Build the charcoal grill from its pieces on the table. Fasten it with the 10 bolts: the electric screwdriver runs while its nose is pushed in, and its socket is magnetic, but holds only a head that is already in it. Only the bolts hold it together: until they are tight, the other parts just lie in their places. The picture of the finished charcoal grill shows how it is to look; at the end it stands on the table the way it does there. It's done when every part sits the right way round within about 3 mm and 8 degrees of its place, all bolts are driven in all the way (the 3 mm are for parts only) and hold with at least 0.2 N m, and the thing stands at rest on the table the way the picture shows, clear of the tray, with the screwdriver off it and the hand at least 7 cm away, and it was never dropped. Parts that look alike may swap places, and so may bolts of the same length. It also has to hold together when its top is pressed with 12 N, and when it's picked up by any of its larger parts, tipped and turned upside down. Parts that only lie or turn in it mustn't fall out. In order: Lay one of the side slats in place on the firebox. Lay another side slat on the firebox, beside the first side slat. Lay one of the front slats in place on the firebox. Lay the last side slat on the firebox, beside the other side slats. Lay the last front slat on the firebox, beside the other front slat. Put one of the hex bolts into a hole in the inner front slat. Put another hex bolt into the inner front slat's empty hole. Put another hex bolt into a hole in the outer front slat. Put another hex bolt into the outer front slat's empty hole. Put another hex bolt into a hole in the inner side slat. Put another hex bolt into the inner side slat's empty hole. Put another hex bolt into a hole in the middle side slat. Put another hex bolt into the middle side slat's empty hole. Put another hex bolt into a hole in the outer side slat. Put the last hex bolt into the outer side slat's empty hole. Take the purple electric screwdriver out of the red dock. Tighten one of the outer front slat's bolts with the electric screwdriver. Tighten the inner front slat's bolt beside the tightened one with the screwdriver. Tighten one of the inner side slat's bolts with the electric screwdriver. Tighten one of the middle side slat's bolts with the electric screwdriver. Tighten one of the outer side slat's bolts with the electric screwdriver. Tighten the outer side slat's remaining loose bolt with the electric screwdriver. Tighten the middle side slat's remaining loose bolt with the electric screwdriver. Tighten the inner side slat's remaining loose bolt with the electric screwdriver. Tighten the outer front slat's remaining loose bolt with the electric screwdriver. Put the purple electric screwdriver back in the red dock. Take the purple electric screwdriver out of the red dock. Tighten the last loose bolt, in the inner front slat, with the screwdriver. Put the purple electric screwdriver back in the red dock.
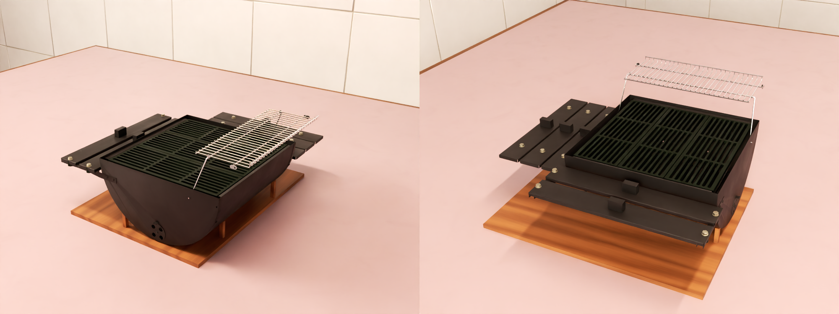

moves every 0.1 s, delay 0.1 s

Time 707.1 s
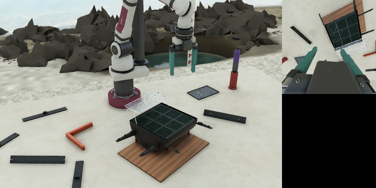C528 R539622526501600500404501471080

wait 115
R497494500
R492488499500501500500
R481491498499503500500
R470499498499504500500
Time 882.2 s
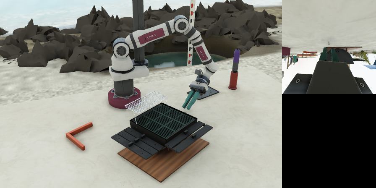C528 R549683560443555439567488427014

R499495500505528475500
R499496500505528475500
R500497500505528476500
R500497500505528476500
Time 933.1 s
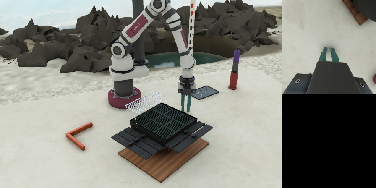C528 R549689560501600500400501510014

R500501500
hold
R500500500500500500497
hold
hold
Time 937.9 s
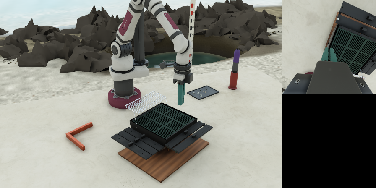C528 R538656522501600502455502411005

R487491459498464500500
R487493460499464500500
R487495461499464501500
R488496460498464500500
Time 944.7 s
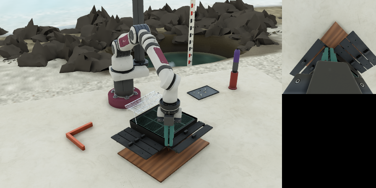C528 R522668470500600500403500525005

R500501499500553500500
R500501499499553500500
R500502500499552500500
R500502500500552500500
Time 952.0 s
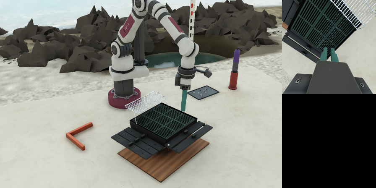C528 R541656514495600499510502599012

R517505540501467502500
R517506541501467501500
R516507540501466501500
R516507539501466501500
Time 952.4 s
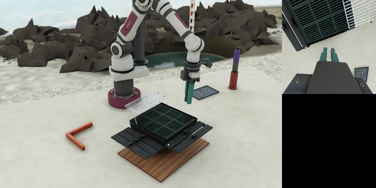C528 R548658531493600495461502592012

R516508539501466501500
R516508539500466501500
R517508539500466501500
R516508539500467500500
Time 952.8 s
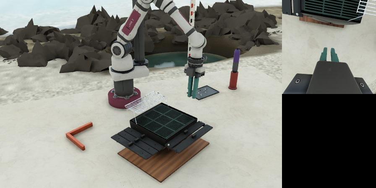C528 R554661548495599491421501561012

R516508539500467500500
R516509538500466500500
R516510538500466501500
R516509538500467500500
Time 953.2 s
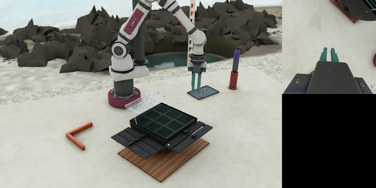C528 R561665564499599487401501515012

R517509539501467500500
R517510540500466500500
R516511541500466499500
R516512540500466499500
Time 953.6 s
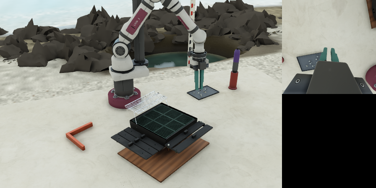C528 R568669581505599487406500465012

R516512539500466499500
R517512539501466499500
R517512540501467499500
R516512538500468499500
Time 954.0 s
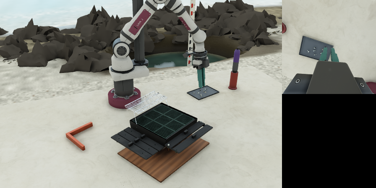C528 R575674598511599490435500424012

R515513535500469499500
R513513532501472498500
R512513528501476498500
R509514523501480499500
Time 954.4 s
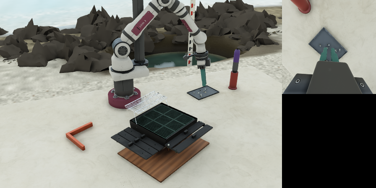C528 R581680612516599495473500404012

R507515518501484499500
R505515512501489499500
R502514506
R500509502500498500500
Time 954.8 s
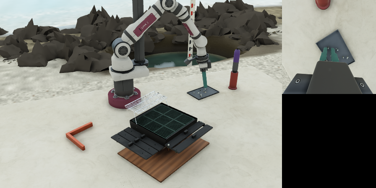C528 R584686619517598499493500400012

R500503500
hold
hold
hold
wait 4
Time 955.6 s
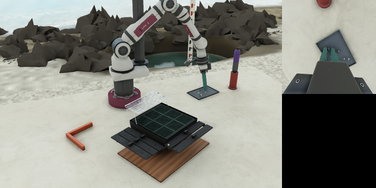C528 R584687619517598499494500400012

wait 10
R500502500
R500505501
R500506501501499500500
R500505500
R500503500500500500500
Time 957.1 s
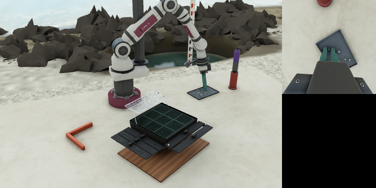C528 R584689619517598500495501400012

R500502500
hold
hold
R500501500500500500495
hold
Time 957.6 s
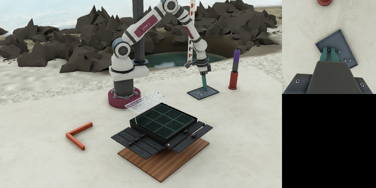C528 R584690619517598500495501400012

R500501500500500500495
R500501500500500500497
hold
hold
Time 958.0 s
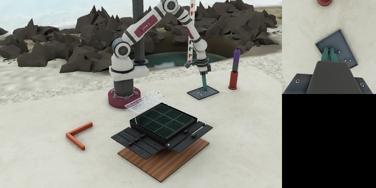C528 R584690619517598500495501400007

hold
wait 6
R499495500
R498487499500499501500
R494482492498497505500
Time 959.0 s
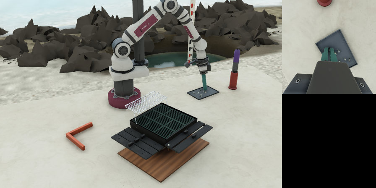C528 R584688619517599500495501400006

R490482483496495510500
R485484475494492515500
R481488469492489519500
R480491465491488521500
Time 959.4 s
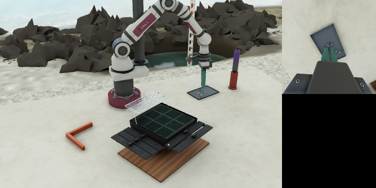C528 R579681611501600494506494400006

R480493464491488522500
R479495464491488523500
R479497463490488523500
R479498463490487523500
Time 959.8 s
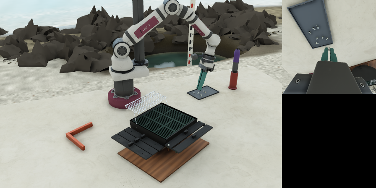C528 R570678595471594480527488404006

R479499463490487523500
R478501463490487522500
R478502463490488522500
R479503464491488521500
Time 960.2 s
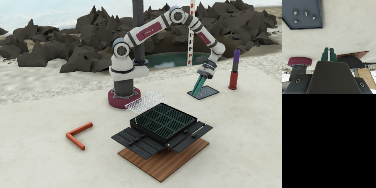C528 R560678579449576461549488413006

R481505467491488520500
R483507471492489518500
R486508475493491516500
R488509480494493513500
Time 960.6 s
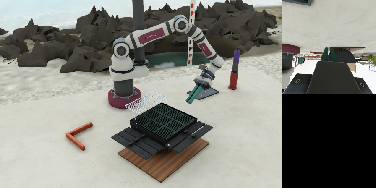C528 R553680566438555444564495423006

R490511484495494510500
R493513490497495506500
R497514495
R499512498500499501500
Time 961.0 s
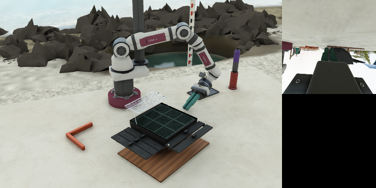C528 R549685560436543437570500429006

R500508499
R501504500
R501503500
hold
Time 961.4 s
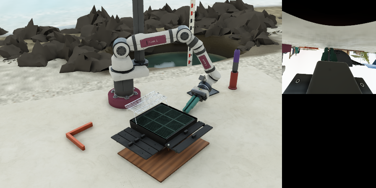C528 R549689559436543436570500429006

R500501500
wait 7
R500501500500500499508
hold
hold
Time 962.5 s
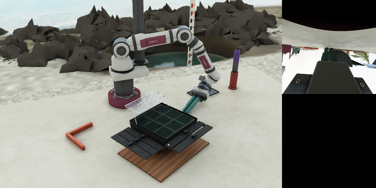C528 R549689559436543436570500429010

hold
hold
R500495501502500501500
R501488501504499502500
R502486501511497505500
